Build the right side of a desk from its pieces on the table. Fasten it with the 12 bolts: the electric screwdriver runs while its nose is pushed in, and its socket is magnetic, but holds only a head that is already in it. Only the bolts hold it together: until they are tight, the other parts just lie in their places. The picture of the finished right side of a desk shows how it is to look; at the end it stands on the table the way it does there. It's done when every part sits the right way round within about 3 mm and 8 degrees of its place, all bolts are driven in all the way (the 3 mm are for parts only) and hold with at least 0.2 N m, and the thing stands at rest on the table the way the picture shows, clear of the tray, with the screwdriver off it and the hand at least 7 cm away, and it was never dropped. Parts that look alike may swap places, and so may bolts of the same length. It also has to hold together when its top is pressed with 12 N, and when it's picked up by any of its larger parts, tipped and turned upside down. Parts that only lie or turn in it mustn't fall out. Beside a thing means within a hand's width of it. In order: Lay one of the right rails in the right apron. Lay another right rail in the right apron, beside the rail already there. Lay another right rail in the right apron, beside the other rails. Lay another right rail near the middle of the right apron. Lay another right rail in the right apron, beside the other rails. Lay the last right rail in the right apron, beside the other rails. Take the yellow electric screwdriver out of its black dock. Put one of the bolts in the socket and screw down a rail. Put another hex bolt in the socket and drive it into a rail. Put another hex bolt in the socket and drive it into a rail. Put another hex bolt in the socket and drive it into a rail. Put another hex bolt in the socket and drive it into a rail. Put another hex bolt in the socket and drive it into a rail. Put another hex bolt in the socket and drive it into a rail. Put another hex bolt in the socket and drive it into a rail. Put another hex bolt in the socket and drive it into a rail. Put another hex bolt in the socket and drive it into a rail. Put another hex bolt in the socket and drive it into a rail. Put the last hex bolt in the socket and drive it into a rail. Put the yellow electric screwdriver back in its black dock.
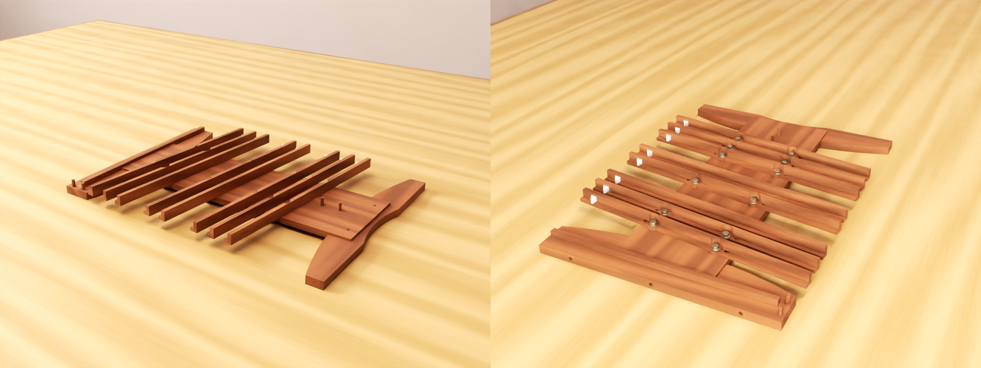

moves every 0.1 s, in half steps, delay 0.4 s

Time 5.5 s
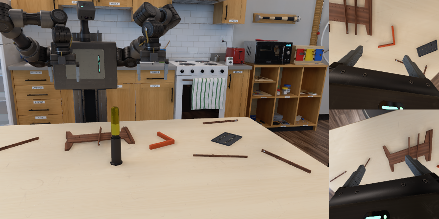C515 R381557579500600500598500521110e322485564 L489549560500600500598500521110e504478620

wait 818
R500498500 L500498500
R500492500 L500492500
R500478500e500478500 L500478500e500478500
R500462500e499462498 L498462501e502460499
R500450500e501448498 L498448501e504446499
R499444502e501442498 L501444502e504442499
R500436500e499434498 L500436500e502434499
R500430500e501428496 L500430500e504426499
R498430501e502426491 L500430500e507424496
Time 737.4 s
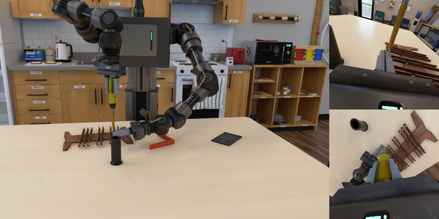C515 R448562535500600501407500536029e396472561 L448606532404513474473500596002e554556581

R501498502498502501500
hold
R500498500500500500500
hold
hold
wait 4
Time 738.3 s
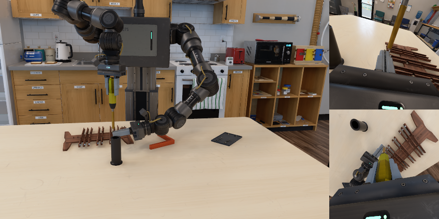C515 R448562535500600500407500537029e396473561 L448606532404513474473500596002e554556581

hold
hold
hold
hold
hold
L500500500
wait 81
R499500496500498500500
R499504490500496500500
R499506488500494500500
R500506492500494500500
R499504496498494501500
R500502500
R501502502500496500500
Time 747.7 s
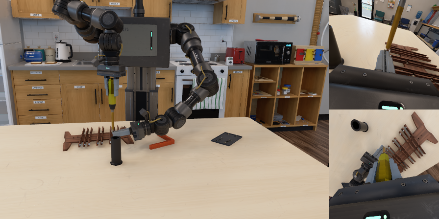C515 R448563533500600500406500535029e397473561 L448606532404513474473500596002e554556581

R501502502500496500500
R500502500500496500500
hold
R500502500500494500500
R502502501500490500500
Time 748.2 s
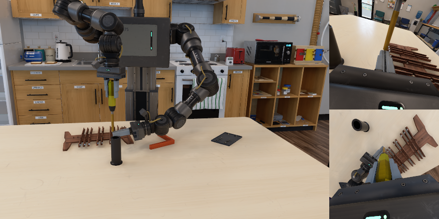C515 R448564533500600500405500531029e397474561 L448606532404513474473500596002e554556581

R503502503500488500500
R502502506500486500500
R499502504499492498500
R496502501499506498500e496496501
R496502499500520500500
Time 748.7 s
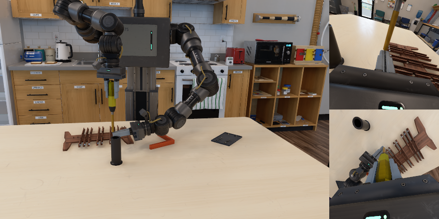C515 R449565533500600500403500524029e398474561 L448606532405514474473500596002e554556581

R498500499500526500500
R499502498500524500500
R502502499500518500500
R502502499500506500500
R501500502498492501500
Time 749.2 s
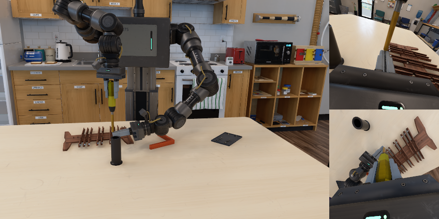C515 R448565533500600500405500531029e397473561 L448606532405514474473500596002e554556581

R501498502500486500500
R500498500500486500500
hold
R500498500500496500500
hold
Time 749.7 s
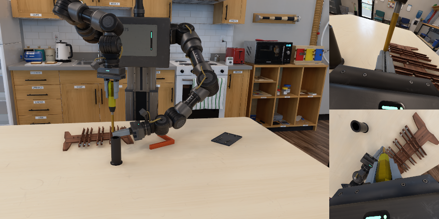C515 R448565533500600500406500533029e398474561 L448606532404513474473500596002e554556581

hold
hold
hold
hold
hold
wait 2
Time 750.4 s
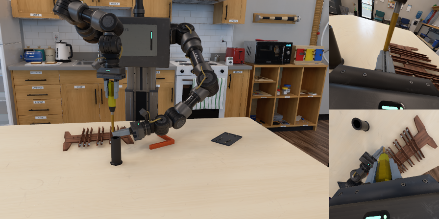C515 R448565533500600500404500529029e398474561 L448606532404513474473500596002e554556581

hold
hold
R500498500498500501500
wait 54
L501500502498500501514
L501500502498500501508
hold
L500498500
hold
hold
hold
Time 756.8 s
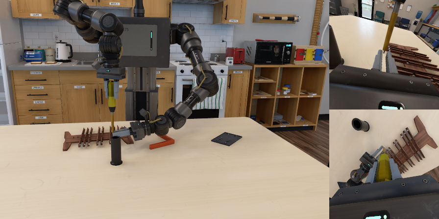C515 R448565533500600500404500529029e398474561 L448606532404513473473501596016e554556581

hold
R498496501 L501500502
R494490500 L504500505501502498500
R485480498 L506502513500506494500
R475468492 L502502524499514490500
R465462495 L495506536498522484500
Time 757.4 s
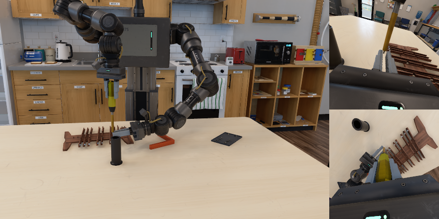C515 R448565533500600500404500529029e398473561 L448606532404513473473501596010e554556581

R457462510 L483508550496530478500
R455472531 L475510559497534474500
R457488555 L469508562497538472500e465436454
R464508572 L471506562497540472490
R469524585 L471504562497542474500
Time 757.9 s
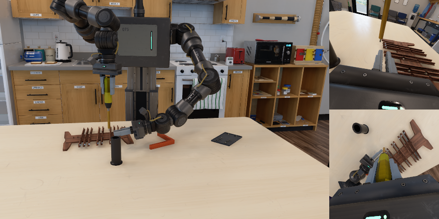C515 R443559531500600500404500529029e391469563 L448607538404521484485503599010e555549577

R475536590502500499500 L473506561499542475500
R479540589e468520503 L475504559499542475500
R480542586 L475506554498540478500
R481544582 L478512548499534482500
R486540570 L483516536500526485500
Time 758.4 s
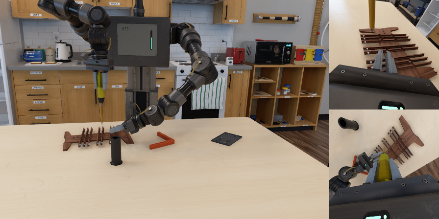C515 R432561550500600499404500529029e377469565 L440609555413545519524505597000e544535566

R490536555 L490520523500516492500
R493530537 L496518509499510496500
R496520518 L501516504
R500512506 L501510502
hold
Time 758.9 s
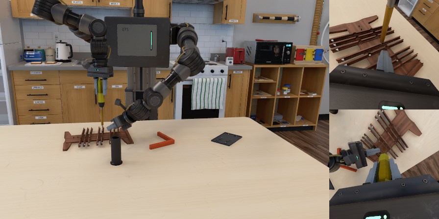C515 R428571568500600500404500529029e373476564 L435612565428557539548501588000e529528562

hold
hold
hold
hold
hold
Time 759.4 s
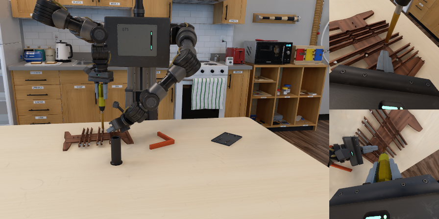C515 R427575572500600500404500529029e374479563 L435615566429557541550500586000e527530563

hold
hold
hold
hold
hold
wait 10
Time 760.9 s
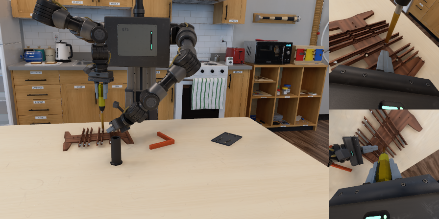C515 R427575571500600500404500529029e373479563 L435615566429557541550500586000e527530563

hold
hold
hold
hold
hold
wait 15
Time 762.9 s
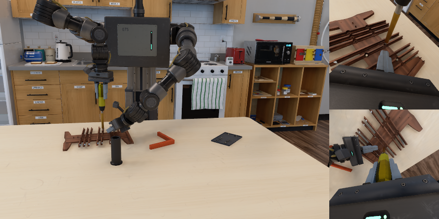C515 R427575571500600500404500529029e374479563 L435615566429557541550500586000e527530563

hold
hold
hold
hold
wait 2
R500500500
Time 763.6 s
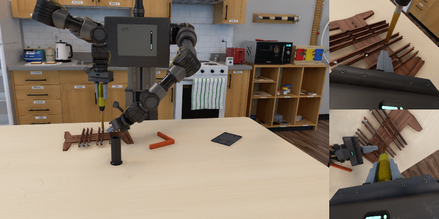C515 R427575571500600500404500529029e373479563 L435615566429557541550500586000e527530563

R501502502
R502506501
R502506501
R502506499
R500504500
R499504502
R499504502
R500504500
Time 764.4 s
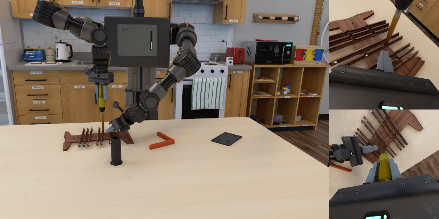C515 R428577572500600500404500529029e374481562 L435615566429557541550500586000e527530563

R502502499
R501500498
hold
R501498502
hold
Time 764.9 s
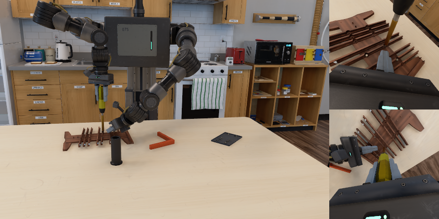C515 R428578572500600500404500529029e374482562 L435615566429557541550500586000e527530563

hold
hold
hold
R500500500
R501500502e504496499
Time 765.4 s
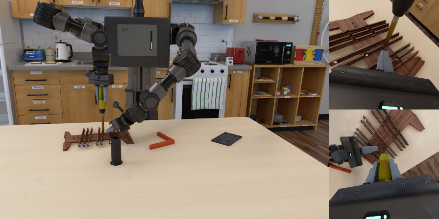C515 R428579572500600500404500529029e374482562 L435615566429557541550500586000e527530563

R501502502
R501502502
R498506501
R500498500
hold
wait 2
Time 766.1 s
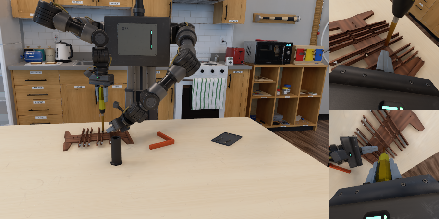C515 R428579572500600500404500529029e375482562 L435615566429557541550500586000e527529563

hold
hold
hold
hold
hold
hold
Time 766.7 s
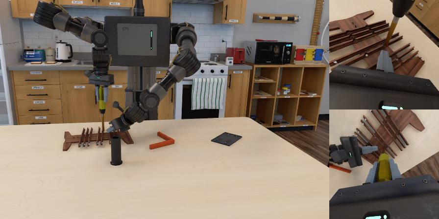C515 R428579572500600500404500529029e375482562 L435615566429557541550500586000e527529563

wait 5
R498498501
R498498499
R498498499
hold
hold
R502498501
R501498504
R500500506
R497500505
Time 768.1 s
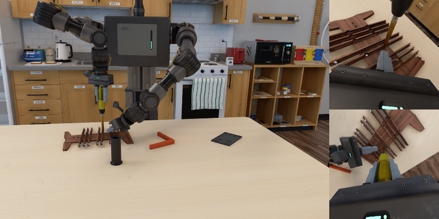C515 R427579571500600500404500529029e374482562 L435615566429557541550500586000e527529563

R496500501
R498498499
R501498498
hold
R502500501
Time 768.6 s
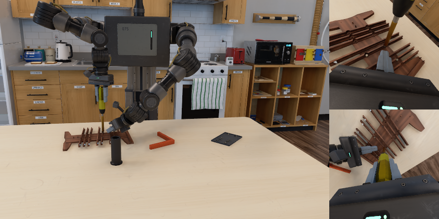C515 R427579572500600499404501529029e374482562 L435615566429557541550500586000e527529563

R501500502
R499502502
R499502502
R499504502
R501504502
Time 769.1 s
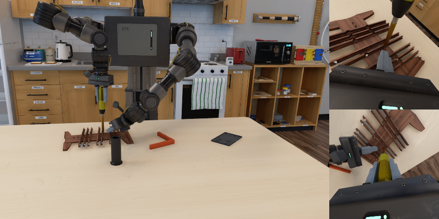C515 R427580572500600500404500529029e374482562 L435615566429557541550500586000e527529563

R500502500
R500504500
R500506500
R500498500
hold
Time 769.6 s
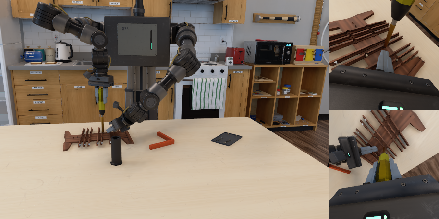C515 R427580572500600500404500529029e374483562 L435615566429557541550500586000e527529563

hold
hold
hold
hold
hold
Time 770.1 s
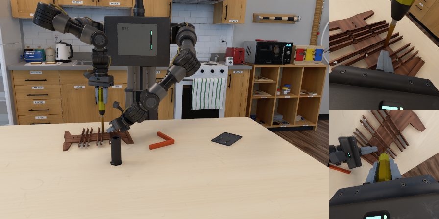C515 R427580572500600500404500529029e374483562 L435615566429557541550500586000e527529563

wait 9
R499502502 L500502500
R499506502 L499504498
R499508502 L500506500
R498510501 L500506500
L500506500
hold
R498506501 L502506499
hold
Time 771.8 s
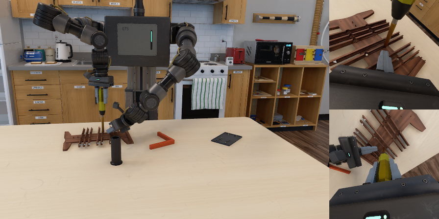C515 R427581572500600499404500529029e374484561 L435615566429557541550500586000e526530563

R499508498
hold
hold
hold
hold
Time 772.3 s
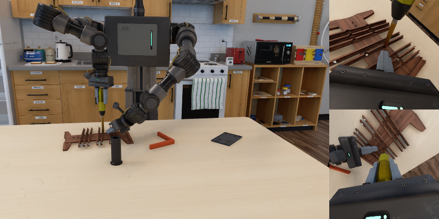C515 R427581572500600500404501529029e374484561 L435616566429557541550501586000e526531563

R500506500
hold
hold
hold
R498506501
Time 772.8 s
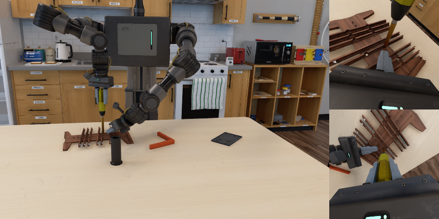C515 R427581572500600500404500529029e374484561 L435616566429557541550501586000e526531563

hold
R500508500
hold
R498508501
hold
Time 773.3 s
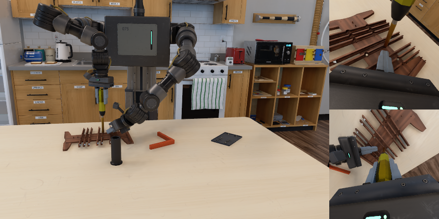C515 R427582572500600499404500529029e374484561 L435616566429557541550501586000e526531563

hold
R500506500
hold
R499506498
R499506498
